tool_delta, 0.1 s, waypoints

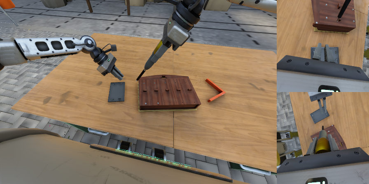R 64 204 314, -43 90 9, 20 0 98, 34. L -100 376 372, 58 80 -12, -15 -4 -99, 12. Base. Head 11 55. Camera 1237, 0 82 58, 100 0 0

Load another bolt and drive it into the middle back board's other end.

R429452462500465500491 L460484521507450485497 B500500500 E497499
